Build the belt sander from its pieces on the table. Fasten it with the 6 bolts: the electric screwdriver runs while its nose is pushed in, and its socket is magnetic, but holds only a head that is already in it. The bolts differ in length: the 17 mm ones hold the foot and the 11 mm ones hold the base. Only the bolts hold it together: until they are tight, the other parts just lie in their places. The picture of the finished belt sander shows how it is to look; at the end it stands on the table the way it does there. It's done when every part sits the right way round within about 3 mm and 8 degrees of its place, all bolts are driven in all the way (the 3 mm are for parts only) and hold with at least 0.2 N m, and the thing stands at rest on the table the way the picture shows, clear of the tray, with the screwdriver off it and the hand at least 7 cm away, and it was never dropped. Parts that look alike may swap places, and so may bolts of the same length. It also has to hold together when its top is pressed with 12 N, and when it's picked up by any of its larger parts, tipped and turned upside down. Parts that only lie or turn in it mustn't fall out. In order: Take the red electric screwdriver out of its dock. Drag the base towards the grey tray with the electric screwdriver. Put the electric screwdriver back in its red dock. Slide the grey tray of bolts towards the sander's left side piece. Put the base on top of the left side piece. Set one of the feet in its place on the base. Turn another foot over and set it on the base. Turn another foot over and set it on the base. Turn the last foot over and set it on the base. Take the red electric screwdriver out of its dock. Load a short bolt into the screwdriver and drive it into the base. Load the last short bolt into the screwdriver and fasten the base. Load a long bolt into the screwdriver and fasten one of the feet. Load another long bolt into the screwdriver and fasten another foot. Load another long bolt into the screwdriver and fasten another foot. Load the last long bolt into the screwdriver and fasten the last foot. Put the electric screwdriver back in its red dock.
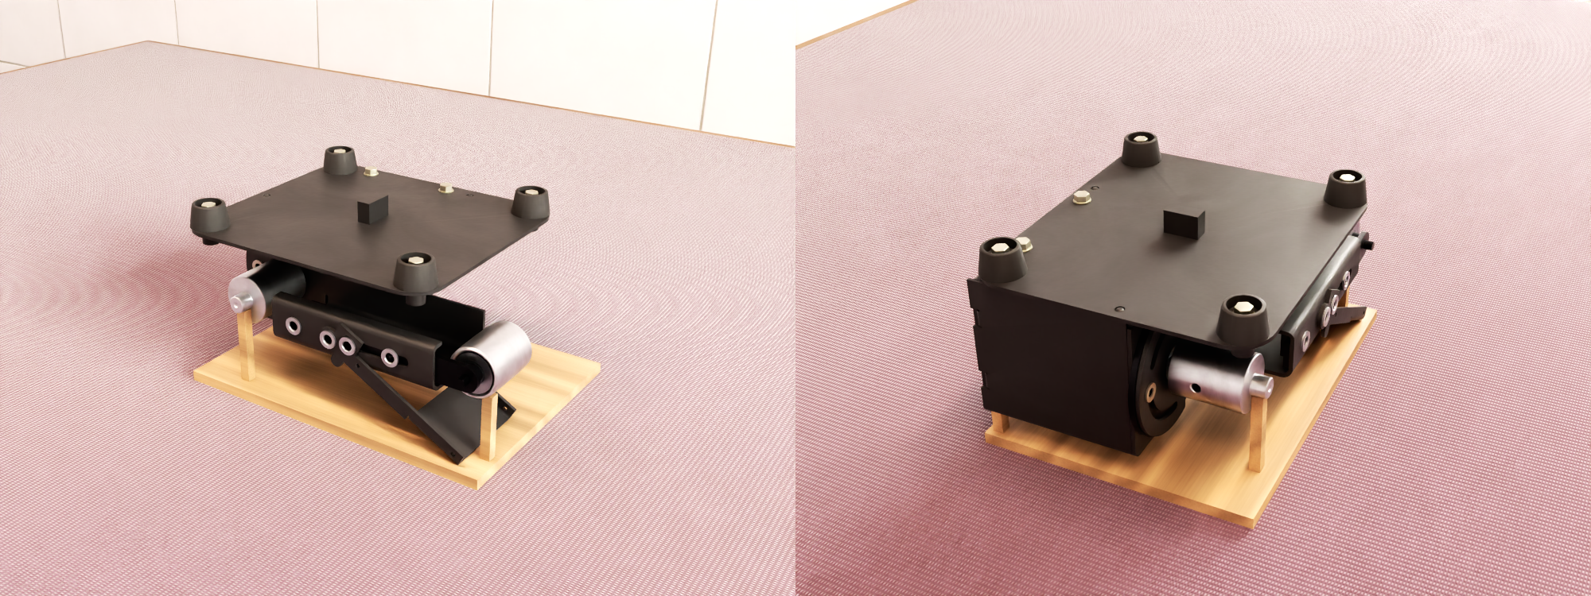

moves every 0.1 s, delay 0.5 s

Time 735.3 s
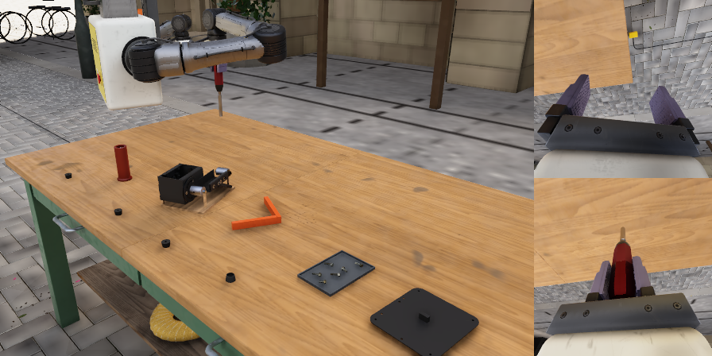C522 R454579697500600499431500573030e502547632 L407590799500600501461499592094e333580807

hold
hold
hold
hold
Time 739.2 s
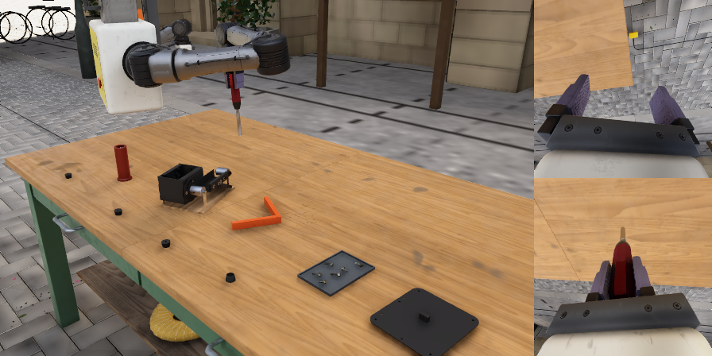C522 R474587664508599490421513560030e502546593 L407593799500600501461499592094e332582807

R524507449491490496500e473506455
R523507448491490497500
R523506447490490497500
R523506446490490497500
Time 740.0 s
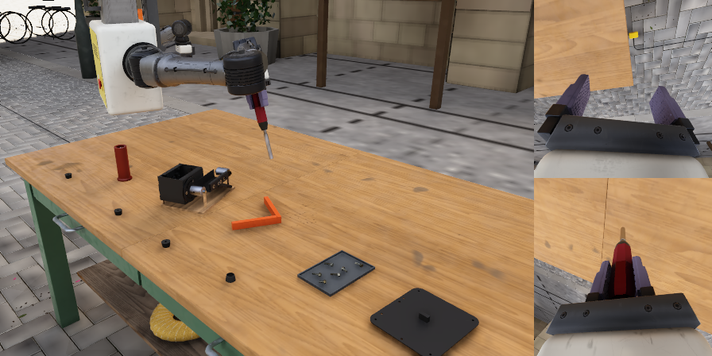C522 R495594622523593473411531532030e482553553 L407593799500600501461499592094e332581807

R522506448488490497500
R520506447488490498500
R518505447488491498500
R518506446487491498500
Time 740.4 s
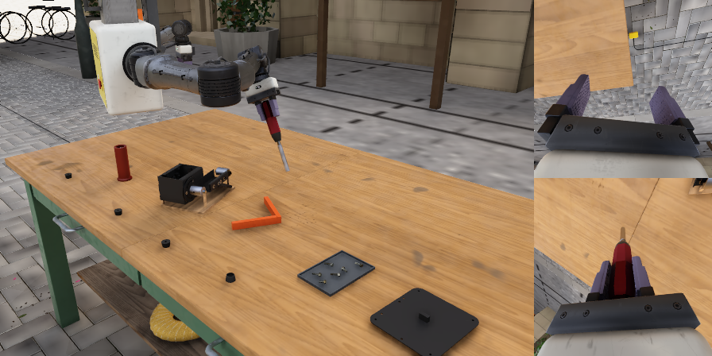C522 R503597603530589465409537516030e470556542 L407593799500600501461499592094e332581807

R518506446487491499500e469504487
R518506446487491499500
R517505446487491499500
R516505446486492499500
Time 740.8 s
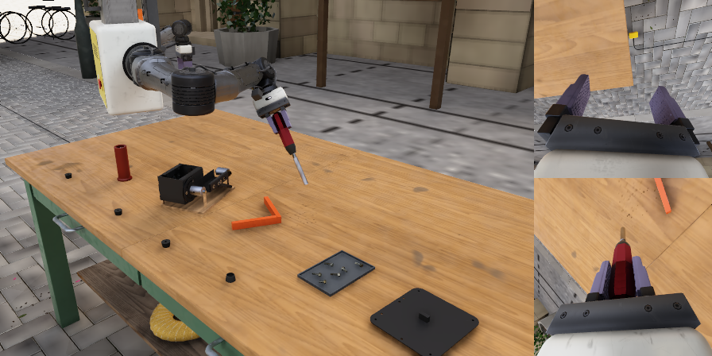C522 R512600579539580455409541495030e452558530 L407593799500600501461499592094e332581807

R516506445486492499500e480501494
R515507445487492500500
R514508444487493500500
R513506444487494500500
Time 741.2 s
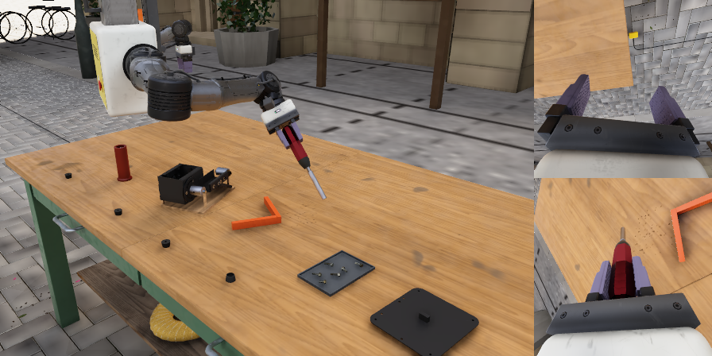C522 R519603557546571448412540476030e440559525 L407593800500600501461499592094e333582807

R513506445486494500500e492499498
R513505446487494500500
R512505447487494500500
R511505446488495501500
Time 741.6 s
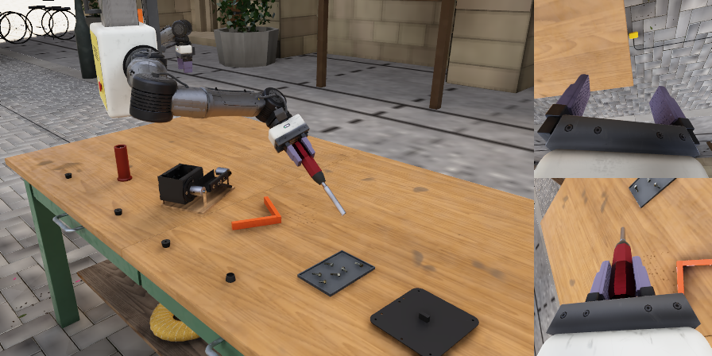C522 R525606534553561441415534460030e432558523 L406593799500600501461499592094e333582808

R510506445488496501500
R510507444488496501500e508503502
R509508444488496501500 Le499498498
R508508445489497501500e514506503
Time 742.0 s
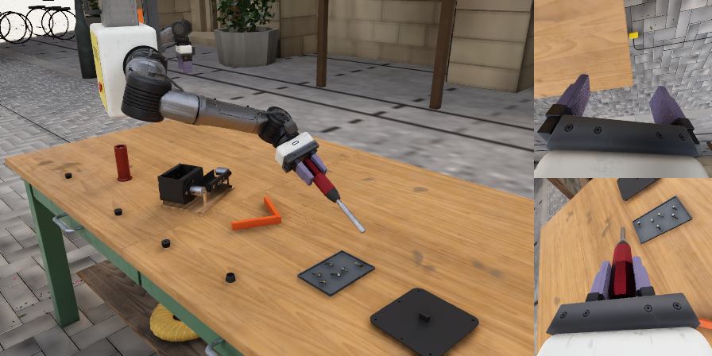C522 R530609512557550436419526448030e430558522 L406593800500600501461499592094e333582808

R507508445490497500500
R506512445490497500500
R505510445491498500500e531507510
R505512447491498501500
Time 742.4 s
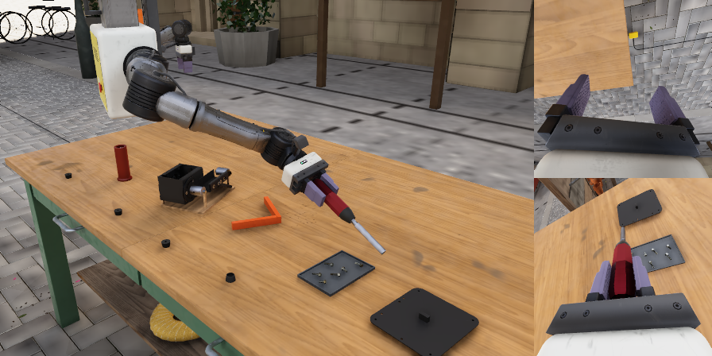C522 R534613489561541432422515439030e433558523 L406593799500600501461499592094e333582808

R505511452492499501500e545514520
R504510465494499500500
R503507479497500500500
R501506491
